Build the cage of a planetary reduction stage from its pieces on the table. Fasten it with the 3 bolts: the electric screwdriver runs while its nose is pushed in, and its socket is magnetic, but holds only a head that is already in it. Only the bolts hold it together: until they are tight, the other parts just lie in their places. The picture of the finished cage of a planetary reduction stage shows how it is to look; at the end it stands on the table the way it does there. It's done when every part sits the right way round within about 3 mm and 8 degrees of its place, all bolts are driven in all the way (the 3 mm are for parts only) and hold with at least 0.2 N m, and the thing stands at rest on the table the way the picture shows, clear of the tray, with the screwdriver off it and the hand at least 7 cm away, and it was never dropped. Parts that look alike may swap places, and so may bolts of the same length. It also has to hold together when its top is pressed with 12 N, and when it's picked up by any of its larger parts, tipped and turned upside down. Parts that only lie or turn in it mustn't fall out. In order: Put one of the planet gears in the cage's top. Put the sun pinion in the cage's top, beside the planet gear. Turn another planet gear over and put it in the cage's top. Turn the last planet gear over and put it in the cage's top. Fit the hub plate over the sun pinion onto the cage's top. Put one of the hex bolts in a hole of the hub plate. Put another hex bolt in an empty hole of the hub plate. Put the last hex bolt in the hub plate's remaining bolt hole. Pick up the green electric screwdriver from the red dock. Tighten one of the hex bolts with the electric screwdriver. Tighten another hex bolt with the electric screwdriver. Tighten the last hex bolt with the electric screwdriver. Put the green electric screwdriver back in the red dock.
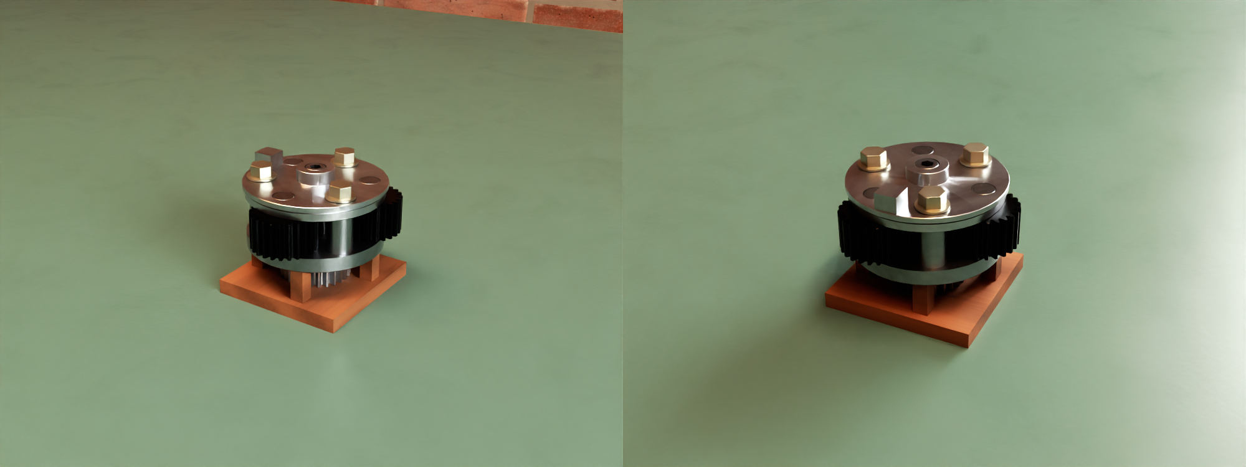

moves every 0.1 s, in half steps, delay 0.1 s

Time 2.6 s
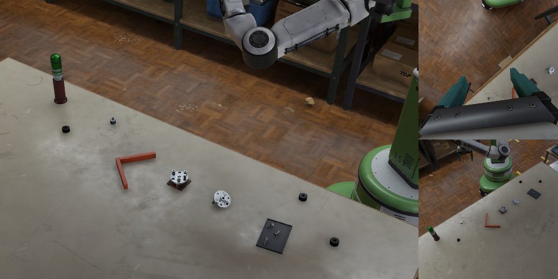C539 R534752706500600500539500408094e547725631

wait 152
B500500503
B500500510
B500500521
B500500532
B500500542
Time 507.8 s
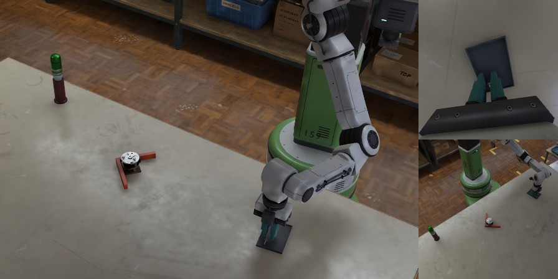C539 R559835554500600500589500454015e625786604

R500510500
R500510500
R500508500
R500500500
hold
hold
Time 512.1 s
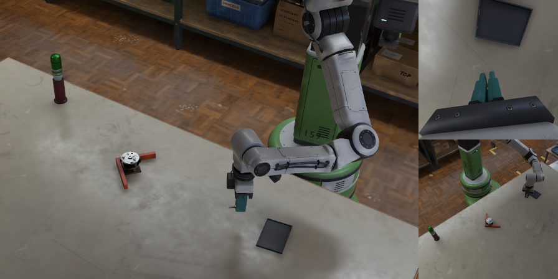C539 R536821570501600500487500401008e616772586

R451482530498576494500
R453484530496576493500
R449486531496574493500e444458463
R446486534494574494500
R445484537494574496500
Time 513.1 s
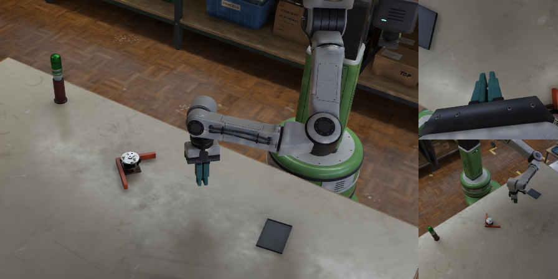C539 R507815588502597477401500490008e584753572

R443492537470564503500
R445490539468562506500
R445490539470562510500
R444492541468560512500
R444492541466552517500
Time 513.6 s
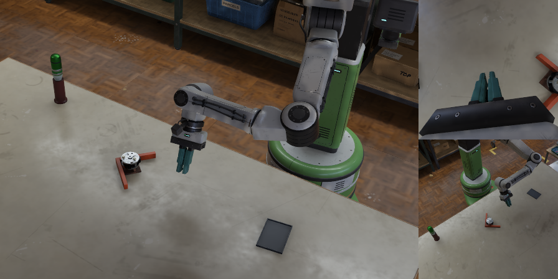C539 R492813597477587456411499545008e570745572

R442492542464544524500
R440492542463534529500
R438492543460526534500
R438494543459522536500
R440496542462520537500
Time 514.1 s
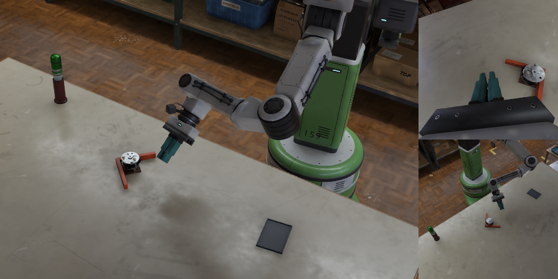C539 R476811608443557442429500570008e555746579

R445498539466520538500
R453498532471518534500
R467500523479512526500
R481500514487508517500
R492500507492504509500
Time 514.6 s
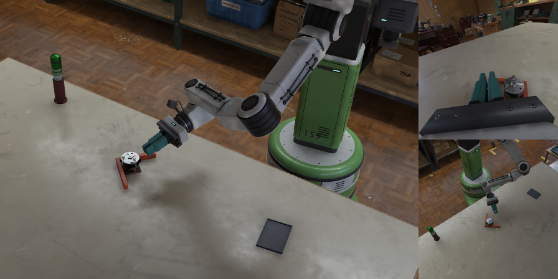C539 R466811616424526441439500579008e546751587

hold
hold
hold
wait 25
R498500501
R494500506
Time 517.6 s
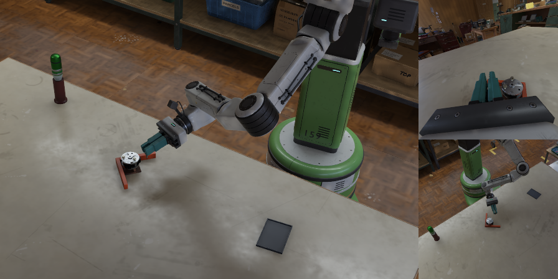C539 R465811616423524441439500579008e545751587

R488502514
R477504526e476506522
R467504534
R460502540
R460504540
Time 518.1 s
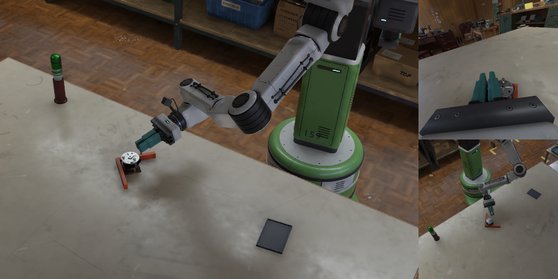C539 R458812623423524441439500579008e539754594

R465510534
R473516527
R487520519502500499500
R495520510
R499514503
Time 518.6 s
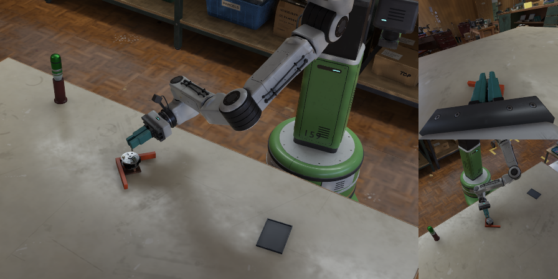C539 R453816629423525441439500579008e535758601

R499508498
hold
hold
R500500500
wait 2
R500500500
R502504499
R502508499499500503500
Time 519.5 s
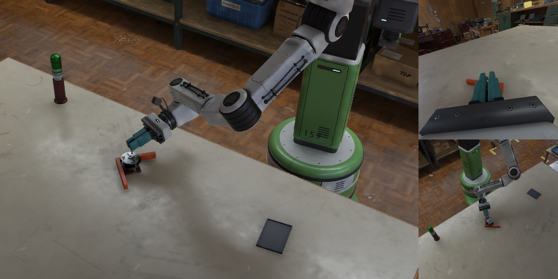C539 R453817629423525441439500579008e535758601

R500508500
R501506502500500500500
R500498500
hold
hold
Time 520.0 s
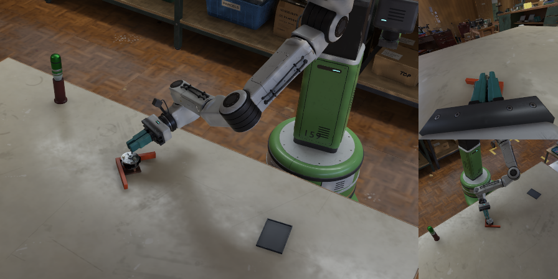C539 R453818629423524441439500579008e535759601

hold
hold
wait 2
R500500500
R497502499
hold
